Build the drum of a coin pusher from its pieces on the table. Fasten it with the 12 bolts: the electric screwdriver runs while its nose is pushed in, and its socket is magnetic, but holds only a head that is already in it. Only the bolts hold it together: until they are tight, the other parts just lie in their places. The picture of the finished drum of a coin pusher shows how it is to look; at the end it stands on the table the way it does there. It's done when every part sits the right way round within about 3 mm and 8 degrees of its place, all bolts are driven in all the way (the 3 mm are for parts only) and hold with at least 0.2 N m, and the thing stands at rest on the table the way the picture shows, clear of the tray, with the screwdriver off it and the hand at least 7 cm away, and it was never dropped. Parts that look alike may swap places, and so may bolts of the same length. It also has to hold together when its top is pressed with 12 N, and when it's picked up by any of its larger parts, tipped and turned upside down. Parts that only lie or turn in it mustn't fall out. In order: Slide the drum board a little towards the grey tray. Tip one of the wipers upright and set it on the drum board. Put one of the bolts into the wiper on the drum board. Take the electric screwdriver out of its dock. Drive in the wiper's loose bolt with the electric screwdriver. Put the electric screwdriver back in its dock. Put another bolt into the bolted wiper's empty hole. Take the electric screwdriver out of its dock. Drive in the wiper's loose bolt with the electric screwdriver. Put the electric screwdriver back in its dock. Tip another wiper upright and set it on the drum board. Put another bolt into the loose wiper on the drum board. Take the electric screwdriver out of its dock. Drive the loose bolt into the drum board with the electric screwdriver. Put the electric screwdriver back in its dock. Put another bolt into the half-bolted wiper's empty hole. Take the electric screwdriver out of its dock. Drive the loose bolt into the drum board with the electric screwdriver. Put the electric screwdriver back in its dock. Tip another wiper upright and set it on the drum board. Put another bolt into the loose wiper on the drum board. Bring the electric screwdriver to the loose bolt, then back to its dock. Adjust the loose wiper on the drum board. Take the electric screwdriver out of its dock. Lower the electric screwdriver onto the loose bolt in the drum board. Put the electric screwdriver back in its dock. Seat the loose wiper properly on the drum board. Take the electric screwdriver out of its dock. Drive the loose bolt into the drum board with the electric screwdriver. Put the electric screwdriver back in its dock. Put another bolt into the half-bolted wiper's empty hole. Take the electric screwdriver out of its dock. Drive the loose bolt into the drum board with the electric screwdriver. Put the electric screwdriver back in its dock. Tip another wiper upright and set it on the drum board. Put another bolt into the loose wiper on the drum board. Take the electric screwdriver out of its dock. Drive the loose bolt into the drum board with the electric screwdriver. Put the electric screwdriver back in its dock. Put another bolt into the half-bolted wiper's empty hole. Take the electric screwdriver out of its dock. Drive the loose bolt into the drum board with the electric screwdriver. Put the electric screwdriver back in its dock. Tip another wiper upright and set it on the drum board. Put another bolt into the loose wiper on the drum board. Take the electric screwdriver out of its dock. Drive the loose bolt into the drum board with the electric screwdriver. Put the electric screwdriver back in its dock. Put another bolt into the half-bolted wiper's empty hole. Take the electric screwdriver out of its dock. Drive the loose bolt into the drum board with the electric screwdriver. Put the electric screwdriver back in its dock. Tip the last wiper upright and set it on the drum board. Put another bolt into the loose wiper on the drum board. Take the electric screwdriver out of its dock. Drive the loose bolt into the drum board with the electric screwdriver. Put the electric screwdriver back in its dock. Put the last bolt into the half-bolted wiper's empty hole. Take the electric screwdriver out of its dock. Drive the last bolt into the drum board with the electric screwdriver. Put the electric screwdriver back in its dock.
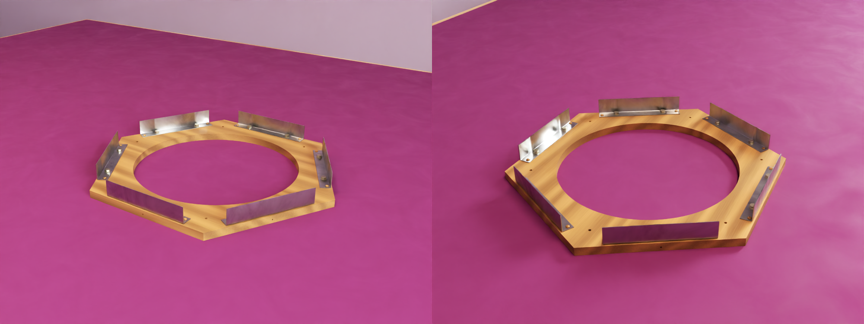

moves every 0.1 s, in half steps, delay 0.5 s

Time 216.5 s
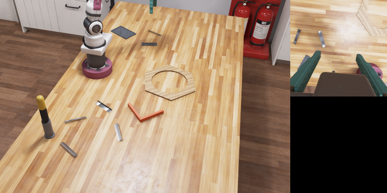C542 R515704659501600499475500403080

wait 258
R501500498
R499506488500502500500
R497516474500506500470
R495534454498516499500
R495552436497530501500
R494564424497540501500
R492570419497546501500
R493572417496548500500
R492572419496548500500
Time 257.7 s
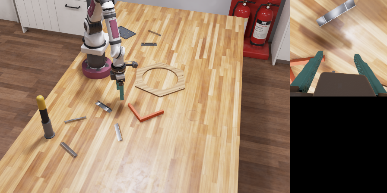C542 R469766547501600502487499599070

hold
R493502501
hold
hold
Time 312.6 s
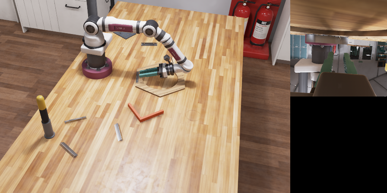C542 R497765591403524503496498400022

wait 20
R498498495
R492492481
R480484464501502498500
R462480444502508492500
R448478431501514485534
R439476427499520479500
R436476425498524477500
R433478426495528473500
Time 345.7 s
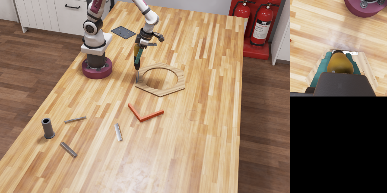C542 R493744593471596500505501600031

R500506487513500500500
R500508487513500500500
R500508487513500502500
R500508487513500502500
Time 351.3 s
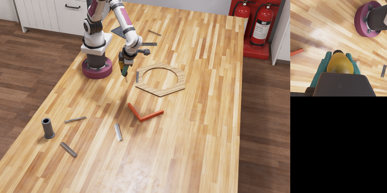C542 R473735558481591538484459590031

R409482430479468483500
R409482430477466487500
R412478429476466489500
R412476429475464492500
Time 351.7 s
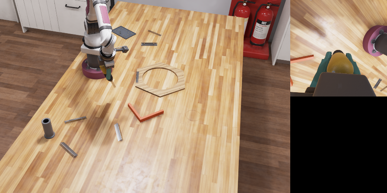C542 R454732545493596529461471588031

R414476429472464498500
R415474427471462502500
R416474425471462506500
R418474421470462512500
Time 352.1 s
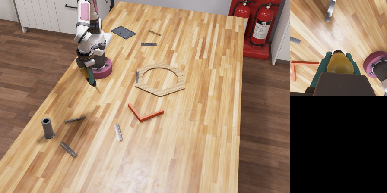C542 R436729531500599514440489579031

R420476420470462517500
R428480424473464520500
R437486432479470521500
R451490446485480517500
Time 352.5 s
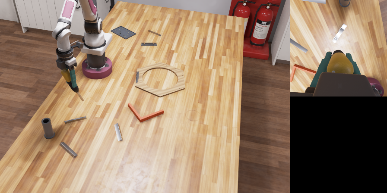C542 R418724516502600496421504562031

R461494457492488512500
R472502469496494505500
R481510480
R490524489
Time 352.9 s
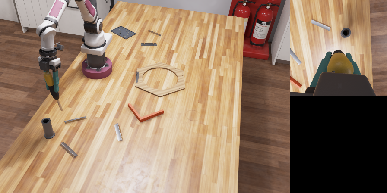C542 R403720501494597478408503539031

R495536496
R501548498
R502558501
R502562501
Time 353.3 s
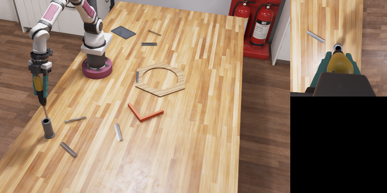C542 R395720493490596473405499531031

R500558500
R499550502
R499536502
R500524500
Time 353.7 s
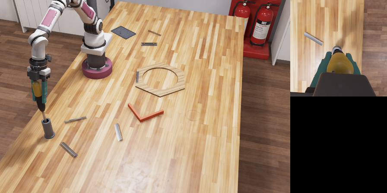C542 R394729492490595472405499531031

R502518501500500500525
R502512501
hold
hold
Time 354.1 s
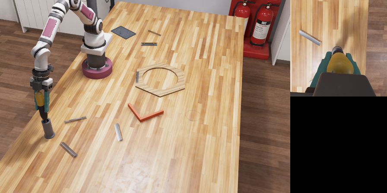C542 R394740492490596472405499531031

hold
hold
hold
hold
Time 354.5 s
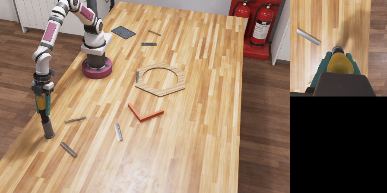C542 R395744492490595472405500531041

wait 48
R501500507
R507498523
R515496547
R524496571
R541496572
R573494543
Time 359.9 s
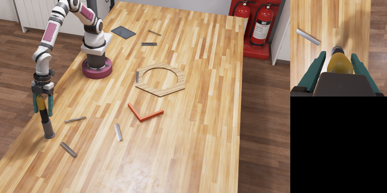C542 R395744492490596472405499531056

R600496514
R612498506
R615502514503496499500
R612502524503488499500
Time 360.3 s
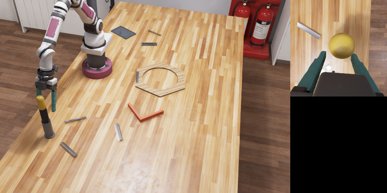C542 R398743503490595471405500531056

R611504532503478499500
R610506539503470499500
R607508546504464500500
R603508553506458501500
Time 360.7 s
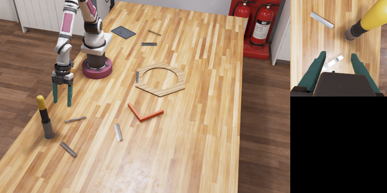C542 R418742507489595472405499531056

R600510560505454503460
R595510565505448503460
R594510569505444503460
R591510574506442501464
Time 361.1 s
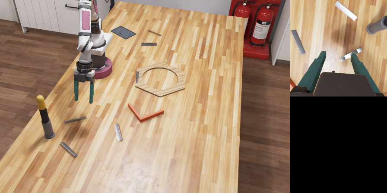C542 R438743512492595471402497518056

R587510579505438503500
R584510584505436503500
R580512589505434504500
R573512590505432504500
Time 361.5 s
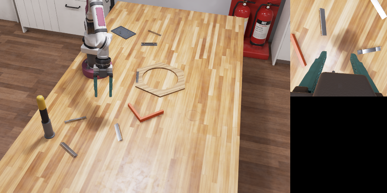C542 R458745524498596472401494487046

R569512592505430504500
R566512595505428504500
R562514598505428504500
R556514602505428504500
